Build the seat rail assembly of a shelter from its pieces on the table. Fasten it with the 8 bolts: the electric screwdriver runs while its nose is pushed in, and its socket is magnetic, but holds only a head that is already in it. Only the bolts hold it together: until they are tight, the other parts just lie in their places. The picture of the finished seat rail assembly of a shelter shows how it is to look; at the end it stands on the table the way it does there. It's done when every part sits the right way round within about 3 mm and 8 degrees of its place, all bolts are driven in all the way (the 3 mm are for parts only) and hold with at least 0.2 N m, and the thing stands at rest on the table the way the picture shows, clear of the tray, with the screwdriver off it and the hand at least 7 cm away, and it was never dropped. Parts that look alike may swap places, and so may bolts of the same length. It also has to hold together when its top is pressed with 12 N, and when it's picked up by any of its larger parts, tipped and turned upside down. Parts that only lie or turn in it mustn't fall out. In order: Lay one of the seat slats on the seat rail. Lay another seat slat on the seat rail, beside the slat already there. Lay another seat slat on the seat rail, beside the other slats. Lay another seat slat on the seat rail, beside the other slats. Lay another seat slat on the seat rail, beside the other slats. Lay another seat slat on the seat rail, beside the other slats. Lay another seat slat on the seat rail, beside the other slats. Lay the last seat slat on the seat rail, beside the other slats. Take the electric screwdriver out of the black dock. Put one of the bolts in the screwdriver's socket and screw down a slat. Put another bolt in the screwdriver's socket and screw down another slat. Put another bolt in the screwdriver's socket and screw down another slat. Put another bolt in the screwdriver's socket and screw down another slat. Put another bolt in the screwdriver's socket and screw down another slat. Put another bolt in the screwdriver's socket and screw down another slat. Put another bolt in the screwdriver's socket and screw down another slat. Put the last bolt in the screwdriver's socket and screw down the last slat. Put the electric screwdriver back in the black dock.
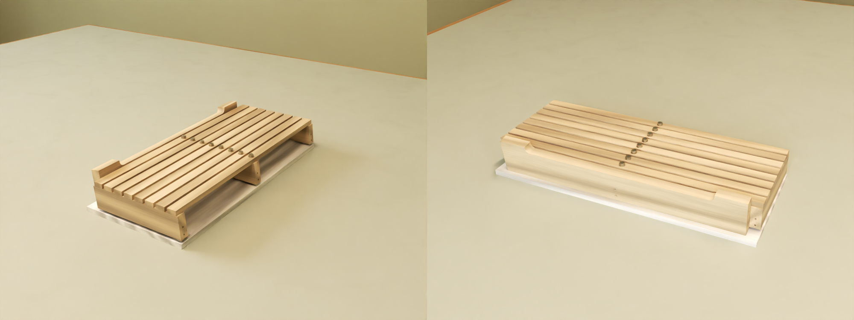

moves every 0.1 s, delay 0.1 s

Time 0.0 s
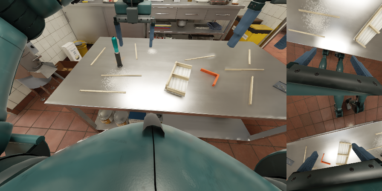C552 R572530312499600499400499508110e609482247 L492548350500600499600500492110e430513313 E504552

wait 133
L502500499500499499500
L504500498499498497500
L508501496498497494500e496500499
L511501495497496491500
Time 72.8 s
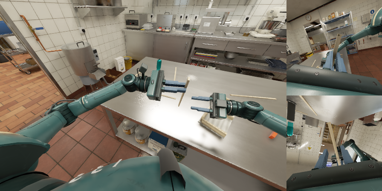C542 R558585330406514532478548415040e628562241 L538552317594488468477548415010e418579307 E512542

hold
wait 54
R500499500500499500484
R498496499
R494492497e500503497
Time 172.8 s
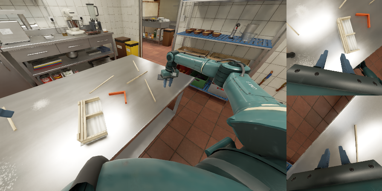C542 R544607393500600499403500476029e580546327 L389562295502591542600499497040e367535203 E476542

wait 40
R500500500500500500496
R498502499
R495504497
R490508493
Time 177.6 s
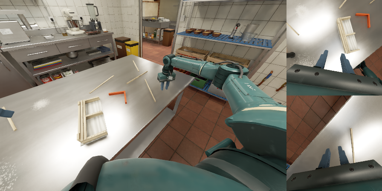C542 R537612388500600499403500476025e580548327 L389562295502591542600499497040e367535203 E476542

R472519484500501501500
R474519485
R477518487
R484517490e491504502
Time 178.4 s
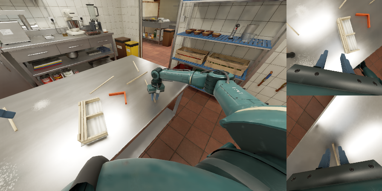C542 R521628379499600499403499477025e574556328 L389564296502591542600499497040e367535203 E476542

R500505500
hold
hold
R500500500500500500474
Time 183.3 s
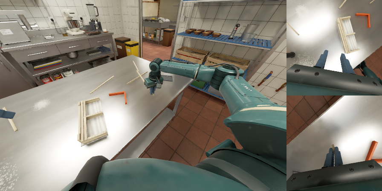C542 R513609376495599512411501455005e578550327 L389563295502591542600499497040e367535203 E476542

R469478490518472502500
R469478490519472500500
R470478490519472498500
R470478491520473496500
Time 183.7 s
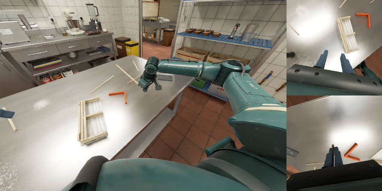C542 R500599372484593533436516425005e580546327 L389563295502591542600499497040e367535203 E476542

R469477491521474495500
R468476491521475494500
R469476490522477493500
R469477490523478491500e483489506 L501501502499502500500
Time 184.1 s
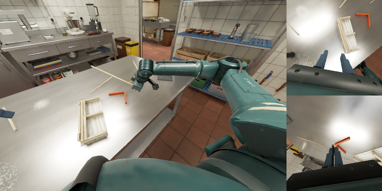C542 R487589368475581553470545416005e576543328 L389563295502591542600499497040e367535203 E476542

R470476489524478490500 L503502506498505499500
R470477488524480489500 L505504513497511498500
R470478488524481488500 L509506520496519497500
R469476489525483486500 L513508526496525495500
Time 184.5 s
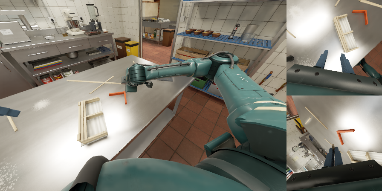C542 R474580363467564570504574433005e569539331 L391565299508592538599497486040e367535207 E476542

R470475489525484485500 L516509531496530494500
R470474488526485485500e468481502 L517509533497532493500
R470474488526487484500 L518507533498533492500
R472476488525489485500 L517507532500532491500e512504548
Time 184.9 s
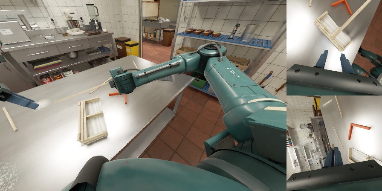C542 R461569358462543582534589469005e556533333 L398568312531592524583486445040e368536224 E476542

R476479490523492486500 L517509532501530490500
R481484493518494489500 L516512528502526490500
R487490494512496492500 L515516521502520492500
R493494496507498496500 L513513514503512495500
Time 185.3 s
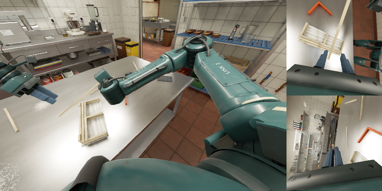C542 R452563354459525587553585501005e543527332 L405575325551586507550477417040e375541244 E476542

L510511507502506498500
L506507503
L502503501500500500500
R500500500
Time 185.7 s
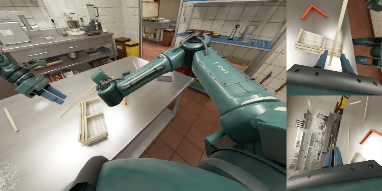C542 R451562353458522588555584505005e540526332 L409578327554584504542477412040e378544250 E476542

hold
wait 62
L500500500500500500483
L503499502
L507498505
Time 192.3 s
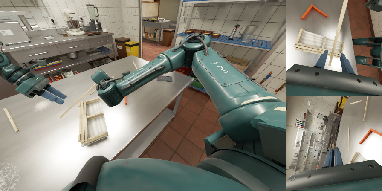C542 R451562353458522588555584505005e540526332 L409578327554584504543477412038e378544250 E476542

L514497509
L520496511
L525494514
L528493516
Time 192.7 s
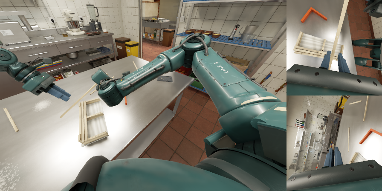C542 R451562353458522588555584505005e540526332 L414577331554584504543477413023e380544253 E476542

L528494516501500500500
L526496515
L521499512e511496513
Re501499500 L516502508
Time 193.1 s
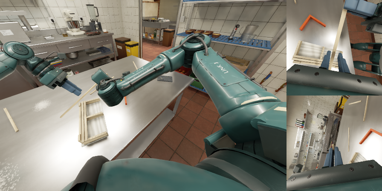C542 R451562353458522588555584505005e540526332 L426575337554584505542478412023e386543261 E476542

L510505504e504500504
Re502503500 L506506501
L503502501e500498501
L502504500500501500500
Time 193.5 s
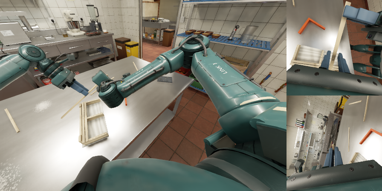C542 R451564353458522588555584505005e540527332 L431578339554584505543478412023e388544263 E476542

hold
hold
hold
L500501500500500500476
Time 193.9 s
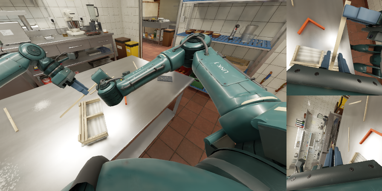C542 R451562353458522588555584505005e540526332 L431577340554584505542478412023e388543263 E476542

hold
hold
hold
hold
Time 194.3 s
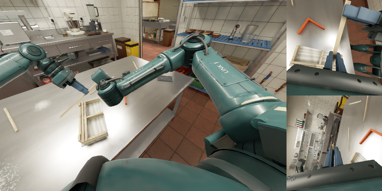C542 R451562353458522588555584505005e540526332 L431577339554584505542478412010e388543263 E476542

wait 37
R500500500500500500525
hold
hold
hold
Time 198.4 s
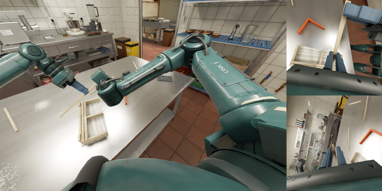C542 R451562353458522588555584505021e540526332 L431577339554584505542478412010e388543263 E476542

hold
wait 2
R501499497
R503498493
R507497487
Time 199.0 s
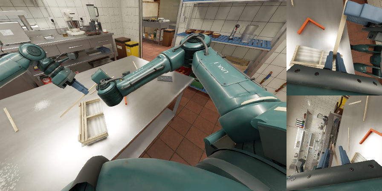C542 R451562353458522588555584505030e540526332 L431577339554584505542478412010e388543263 E476542

R510496483498500501510
R516495484495501503500
R521496487491502507500 L500500500499499500500
R528500493484503511500 L499502500498497502500
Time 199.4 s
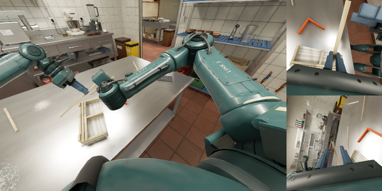C542 R455560347458524588553585502040e543525332 L431577339554584505542478412010e388543263 E476542

R533502499479505514500e543507501 L498506500496494504500
R536503504476507517500 L496512501492489507500
R536504506474509518500 L493517502488484511500
R537505507473511517500 L492522503486479514500
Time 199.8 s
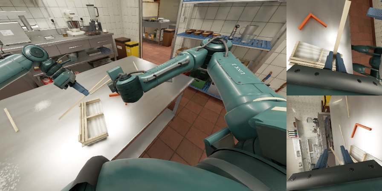C542 R468561346458540581534590474040e560529332 L430580340549587504551475418010e389542264 E476542

R538504507473512516500 L491523503486475516500
R539504507474513515500e548505482 L490525502487474517500
R540504506474515514500 L490525502488473517500
R540503505474516513500 L489524503490472518500
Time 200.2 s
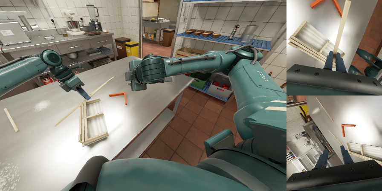C542 R485563349459559569505577437040e581533326 L426590341528596498580475446010e393540268 E476542

R539503506474517512500 L489523503492472518500e515496512
R539503506474519511500 L490523502494472518500
R538503506474520510500 L491524502496472519500
R538504506475520508500 L490524503497472520500
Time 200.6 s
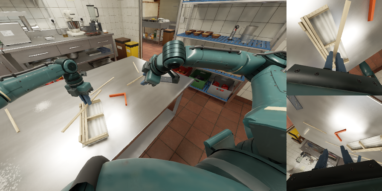C542 R501566351462575553474547415040e597535317 L421602342504600493599495486010e399542273 E476542

R538502506476521507500 L489522504499473520500
R535501505478520505500 L489522503501475518500
R530501504481517503500 L490522502502479516500
R521501504487512502500 L492520501502484512500
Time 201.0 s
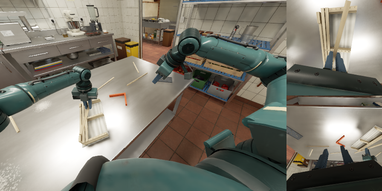C542 R517567353466587535445512417040e605536310 L417611343480597487594523525010e408545278 E476542

R514501502492508501500 L494517500501490508500
R507500501 L495511499501495504500
R502500500499501500500 L497507499
L498504499
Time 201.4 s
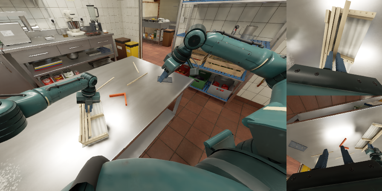C542 R524567354468591527435499424040e607537307 L414618343470594485585534541010e413549280 E476542

hold
hold
hold
hold
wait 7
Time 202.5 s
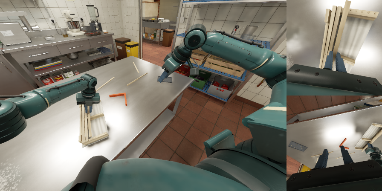C542 R524567354468591527435499424040e607537307 L414619342470594485585534541010e412549280 E476542

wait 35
L500501499
L500502499
L499506499
L498509498499499500500
L497509498
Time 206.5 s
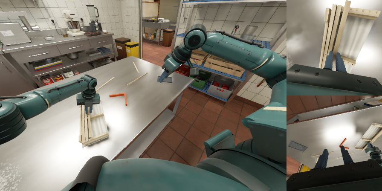C542 R524567354468591527435499424040e607537307 L413621342470594485585534541010e412550280 E476542

L497508498
L498507499
L498505499
L499503500
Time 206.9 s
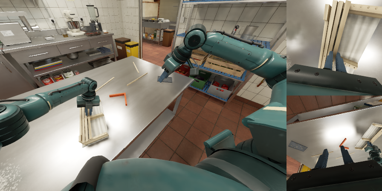C542 R524567354468591527435499424040e607537307 L412624341470594484585534541010e412552280 E476542

hold
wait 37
L499500500
hold
hold
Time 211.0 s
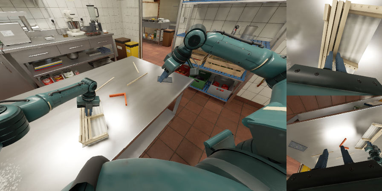C542 R524567354468591527435499424040e607537307 L412625341470594484585534541010e412552280 E476542

hold
hold
hold
hold
L499500500
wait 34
L500501499
hold
hold
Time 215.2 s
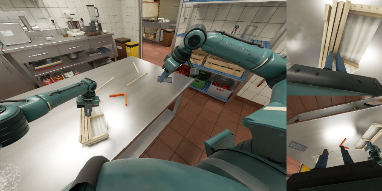C542 R524567354468591527435499424040e607537307 L412625341470594484585534541010e412552279 E476542

hold
L501501500
hold
L500501499
hold
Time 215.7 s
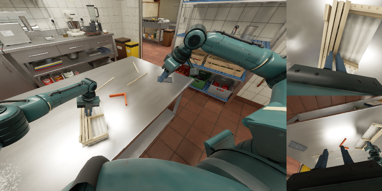C542 R524567354468591527435499424040e607537307 L412625341470594485584534541010e412552279 E476542

hold
L500501500499499499500
hold
hold
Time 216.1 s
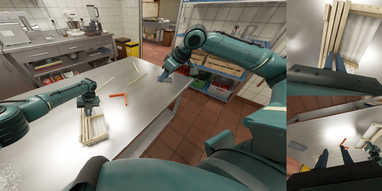C542 R524567354468591527435499424040e607537308 L412625341470594484584534542010e412553279 E476542

hold
hold
hold
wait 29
L500500499
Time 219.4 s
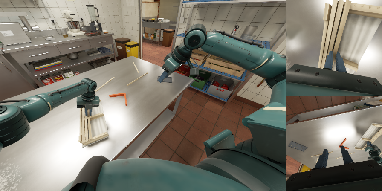C542 R524567354468591527435499424040e607537307 L412625341470594484584534542010e412553280 E476542

hold
hold
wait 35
L500500500500500500515
L500500500500500500509
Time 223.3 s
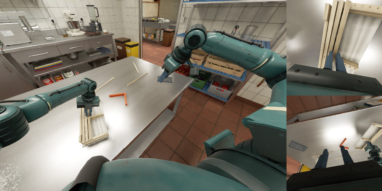C542 R524567354468591527435499424040e607537307 L412625341471594484585533542010e412553279 E476542

hold
hold
hold
L501498500
L502495501
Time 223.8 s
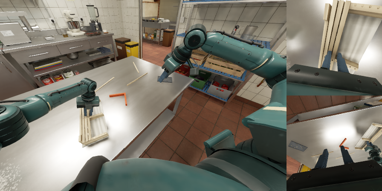C542 R524567354468591527435499424040e607537307 L412625341471594484585534542019e412553279 E476542

L503490500
L504484499501500499540
L504477493503500497540
L504473487504501494536
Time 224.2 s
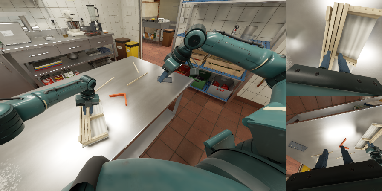C542 R524567354468591527435499424040e607537307 L413621341471594485585533542024e410550279 E476542

L504470480506501492500e461478477
L505468475507500491500
L505465472507500490500
L504464473507500489500
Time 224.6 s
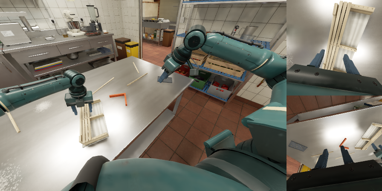C542 R524568354468591527435499424040e607537307 L415607332482598495588518543060e395542270 E476542

L503467477507500490500
L503472480506500492500
L503480486504500494500
L502488491502500496500
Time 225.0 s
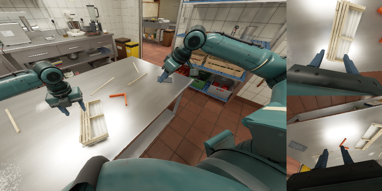C542 R524568354468591527435499424040e607537307 L417594323495600505590502544060e382538256 E476542

L501495496
hold
hold
L500500500
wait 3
